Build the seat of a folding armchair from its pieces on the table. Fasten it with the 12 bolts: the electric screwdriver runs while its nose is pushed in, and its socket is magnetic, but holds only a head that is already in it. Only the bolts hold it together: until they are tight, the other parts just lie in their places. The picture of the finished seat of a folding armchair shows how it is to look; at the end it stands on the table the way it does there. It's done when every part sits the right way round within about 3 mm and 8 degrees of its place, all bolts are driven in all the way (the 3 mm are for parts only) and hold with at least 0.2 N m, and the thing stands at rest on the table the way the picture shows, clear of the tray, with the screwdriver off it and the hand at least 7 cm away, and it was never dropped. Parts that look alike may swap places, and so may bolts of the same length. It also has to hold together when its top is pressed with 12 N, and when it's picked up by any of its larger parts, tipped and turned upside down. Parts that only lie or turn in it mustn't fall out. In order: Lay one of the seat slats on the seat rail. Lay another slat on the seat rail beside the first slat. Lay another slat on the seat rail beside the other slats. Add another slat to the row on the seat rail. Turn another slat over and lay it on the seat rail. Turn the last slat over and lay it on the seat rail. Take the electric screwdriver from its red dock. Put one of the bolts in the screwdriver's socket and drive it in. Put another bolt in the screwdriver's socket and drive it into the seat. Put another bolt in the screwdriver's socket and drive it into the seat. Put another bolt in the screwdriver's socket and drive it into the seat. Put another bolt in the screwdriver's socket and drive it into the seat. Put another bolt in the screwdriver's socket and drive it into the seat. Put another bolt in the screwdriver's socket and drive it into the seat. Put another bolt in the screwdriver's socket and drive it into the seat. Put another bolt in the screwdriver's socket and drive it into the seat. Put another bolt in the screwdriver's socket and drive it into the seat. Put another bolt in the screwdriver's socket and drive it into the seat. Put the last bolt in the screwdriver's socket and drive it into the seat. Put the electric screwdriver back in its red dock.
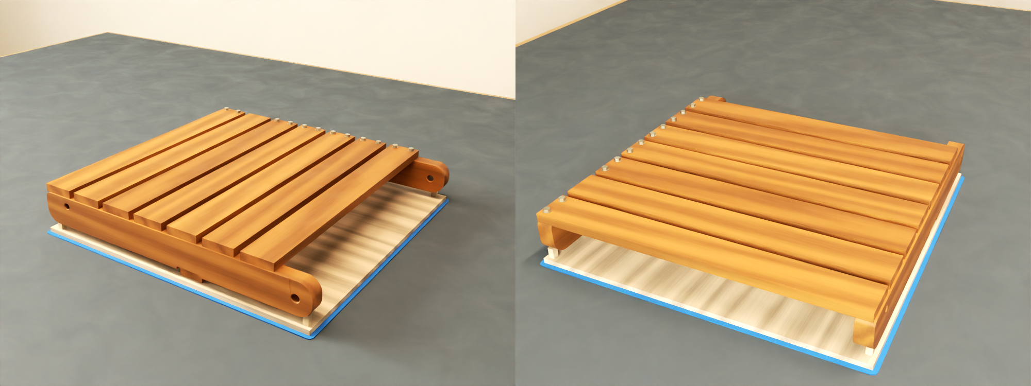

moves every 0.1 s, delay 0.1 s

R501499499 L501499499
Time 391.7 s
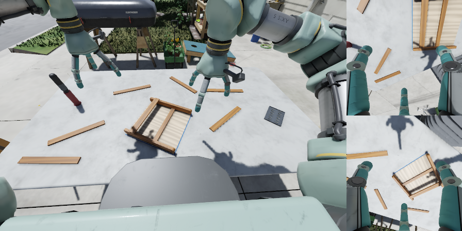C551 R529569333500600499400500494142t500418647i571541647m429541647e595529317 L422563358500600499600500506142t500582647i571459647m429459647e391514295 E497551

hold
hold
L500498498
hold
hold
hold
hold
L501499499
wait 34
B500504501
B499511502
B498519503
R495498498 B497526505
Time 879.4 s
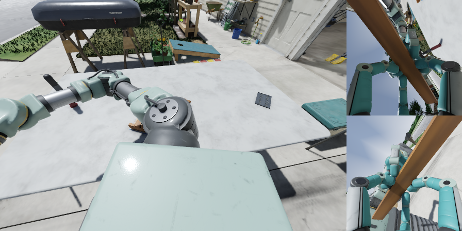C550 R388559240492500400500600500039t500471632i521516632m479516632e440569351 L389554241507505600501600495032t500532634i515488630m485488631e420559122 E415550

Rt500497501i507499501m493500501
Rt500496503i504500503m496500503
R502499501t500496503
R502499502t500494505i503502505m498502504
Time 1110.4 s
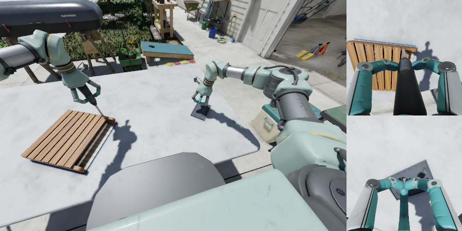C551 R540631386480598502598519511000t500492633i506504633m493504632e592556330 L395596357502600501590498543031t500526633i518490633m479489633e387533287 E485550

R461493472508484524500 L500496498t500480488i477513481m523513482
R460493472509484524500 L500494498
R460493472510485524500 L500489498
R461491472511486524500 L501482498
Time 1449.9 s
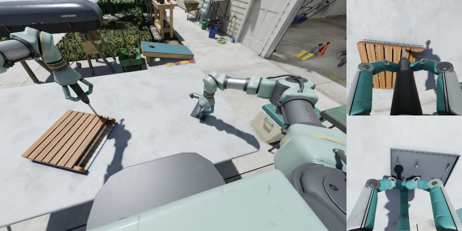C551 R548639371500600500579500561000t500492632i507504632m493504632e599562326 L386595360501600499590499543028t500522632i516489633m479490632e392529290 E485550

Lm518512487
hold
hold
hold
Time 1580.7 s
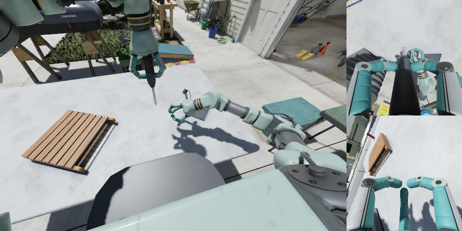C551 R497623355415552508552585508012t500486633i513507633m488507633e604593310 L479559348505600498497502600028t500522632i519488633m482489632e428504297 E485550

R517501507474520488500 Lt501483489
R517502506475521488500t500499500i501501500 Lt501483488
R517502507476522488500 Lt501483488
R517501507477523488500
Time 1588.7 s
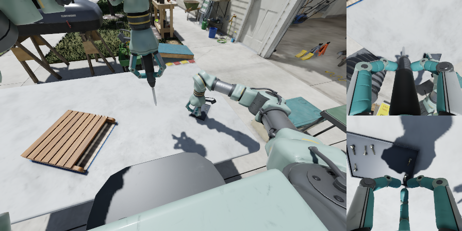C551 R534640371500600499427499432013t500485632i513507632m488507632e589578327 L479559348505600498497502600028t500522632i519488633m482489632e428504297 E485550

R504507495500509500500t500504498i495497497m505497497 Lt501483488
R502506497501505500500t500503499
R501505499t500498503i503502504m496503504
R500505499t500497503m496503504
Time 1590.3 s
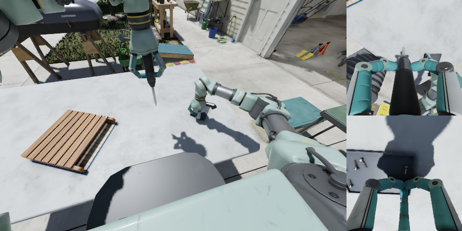C551 R536645370500600500418500442000t500492633i508504632m494503632e590582325 L479559348505600498497502600028t500522632i519488633m482489632e428504297 E485550

R507499503i492496495 Lt501483488
R507499504t500504497i494497496m505497497 Lt501483488
R505500503t500501499i498499499m502499499
R503500501t500499500i501500500m499500500
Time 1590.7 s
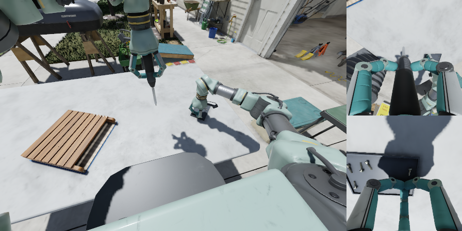C551 R538645372500600499418499442000t500493632i507504632m494504631e591581325 L479559349505600498497502600028t500522632i519488633m482489632e429504297 E485550

Rt500497500i502501500m498501500
Rt500496500i503502500m497502500
Rm497502501
Rt500497500i503502500m496502501
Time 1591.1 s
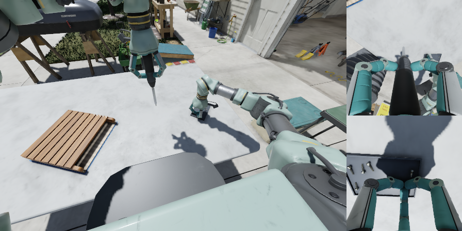C551 R539645372500600499418499442005t500489633i509505632m492505631e591581324 L479559348505600498497502600028t500522632i519488633m482489632e428504297 E485550

Rt500498500m496502501 Lt501483489
R500497498t500498500 Lt501483489
R500495498m497502501
R499493499t500500499m499501501 Li479516481
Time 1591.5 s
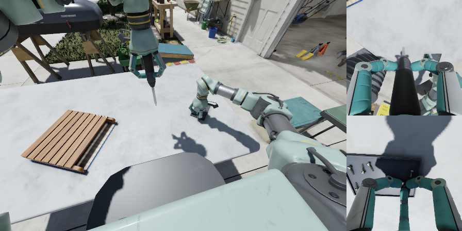C551 R539645372500600499418500442011t500486633i511507632m488507632e591581324 L479559348505600498497502600028t500522632i519488633m482489632e428504297 E485550

R496490500t500501500m501500501
R492488501 Lt501483488
R490486502t500502499i498499499m503498498 Lt501483488m514508490
R491486503t500501500i500500501m501499500 Lt501483488
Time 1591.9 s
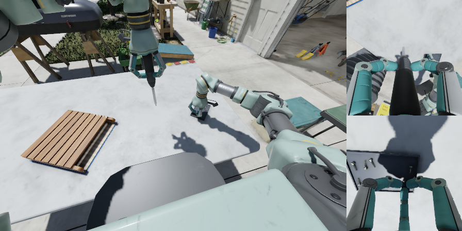C551 R537642372500600499418500442011t500487633i511507632m488507633e591580325 L479559348505600498497502600028t500522632i520489633m482489632e428504297 E485550

R494489502t500500501 Lt501483488i478516480
Rt500499501 Lt501483488
Lt501483488
Lt501483488i478516481
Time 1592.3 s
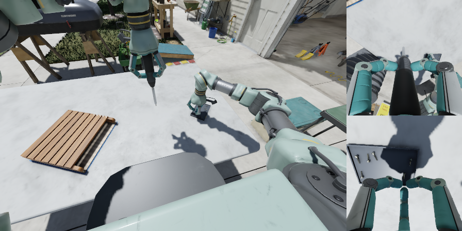C551 R536639373500600499418500442010t500487633i511507633m489506633e589578327 L479559348505600498497502600028t500522632i520488633m482489632e428504297 E485550

Lt501483488
Lt501483488
Lt501483488
Lt501483488
Lt501483488
Lt501483488
Lt501483488
Lt501483488
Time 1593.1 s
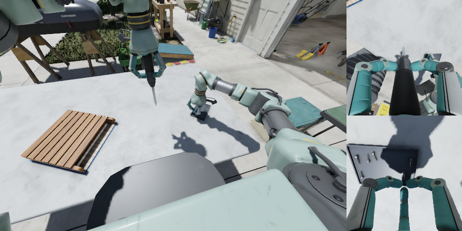C551 R535639373500600499418500442010t500487633i511507633m489506633e589578327 L479559348505600498497502600028t500522632i520488633m482489632e428504297 E485550

Lt501483488
Lt501483488
Lt501483488
Lt501483488
Lt501483488
Lt501483488
Lt501483488
Lt501483488
Lt501483488m514509490
Lt501483488
Lt501483488i478516480
Lt501483488
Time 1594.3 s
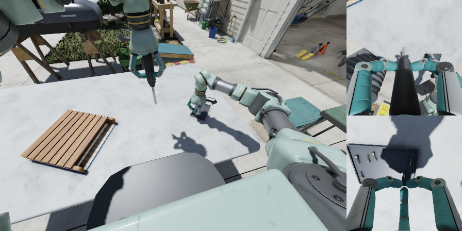C551 R536639373500600499418500442010t500487633i511507633m489506633e589578327 L479559348505600498497502600028t500522632i519489633m482489632e428504297 E485550

Lt501483488
Lt501483488
Lt501483488
Lt501483488
Lt501483488
Lt501483488
Lt501483488
Lt501483488
Lt501483488
Lt501483488
Lt501483488
Lt501483488
Lt501483488
Lt501483488
Lt501483488
Lt501483488
Lt501483488
Lt501483488
Lt501483488
Lt501483488
Lt501483488
Lt501483488
Lt501483488
Lt501483488
Lt501483488
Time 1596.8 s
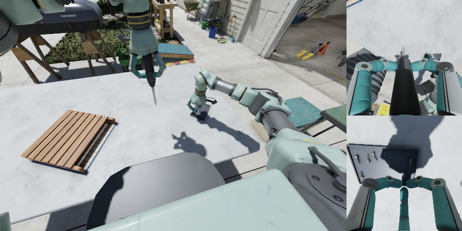C551 R536639373500600499418500442010t500487633i511507633m489506633e589578327 L479559348505600498497502600028t500522632i519489633m482489632e428504297 E485550

Lt501483488
Lt501483488
Lt501483488
Lt501483488
R499500499 Lt501483488
R500504499500501499500 Lt501483488
R500508499500502499500 Lt501483488
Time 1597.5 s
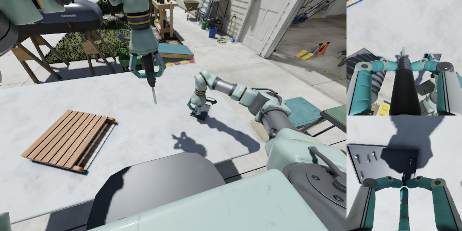C551 R535639373500600499418500442010t500487633i511507633m489506633e589578327 L479559348505600498497502600028t500522632i519489633m482489632e428504297 E485550

R500511498500503500500 Lt501483488
R500510498 Lt501483488
R500508498500502500500 Lt501483488
R499506498 Lt501483488
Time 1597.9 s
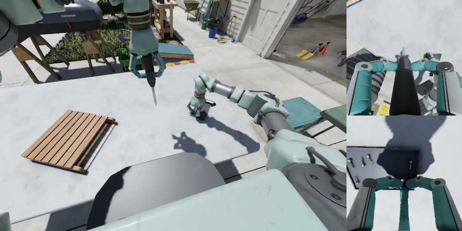C551 R536643373500600499417500445010t500487633i511507633m489506633e588580326 L479559348505600498497502600028t500522632i519489633m482489632e428504297 E485550

R499504499 Lt501483488
R499502499 Lt501483488
R500501499 Lt501483488
R500502499t500505500i495497500m504497500 Lt501483488
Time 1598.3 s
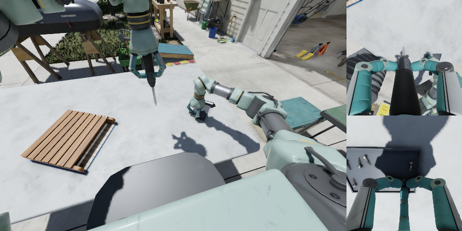C551 R535645373500600499416500445010t500487633i511507633m489506633e588582326 L479559348505600498497502600028t500522632i519489633m482489632e428504297 E485550

R500503499 Lt501483488
Rt500505500i495497500m504498501 Lt501483488
R499502498t500505500i495497500m503498501 Lt501483488
Rt500502499i497499498m502499499 Lt501483488
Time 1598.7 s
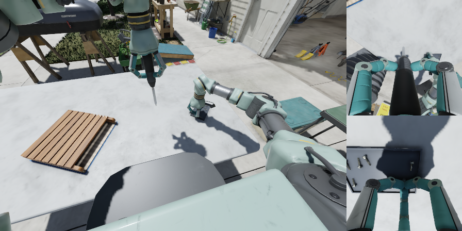C551 R536646374500600499416500445000t500492633i507504633m494504632e587582326 L479559349505600498497502600028t500522632i519489633m482489632e429504297 E485550

Rt500503497i495497496m504498497 Lt501483488
R500502498m504498496 Lt501483488m514508491
R500498497t500504497i494497496m505497497 Lt501483488
R500495497 Lt501483488
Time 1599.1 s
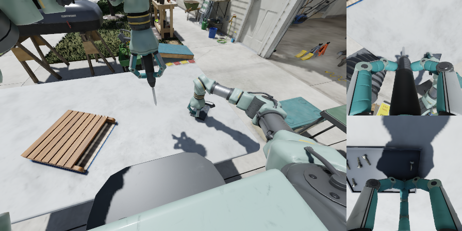C551 R535646374500600499416500445000t500492633i507504633m494503632e587582326 L479559349505600498497502600028t500522632i519488633m482489632e429504297 E485550

R500492498 Lt501483488
R500490498 Lt501483488
R500488498 Lt501483488
R500487498 Lt501483488i479516481
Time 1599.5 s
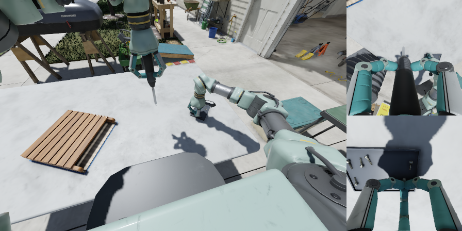C551 R536643373500600499416500445000t500492633i506504633m494503632e588581326 L479559348505600498497502600028t500522632i519488633m482489632e428504297 E485550

R499485499 Lt501483488
R499486499 Lt501483488
Lt501483488i478516480
Lt501483488
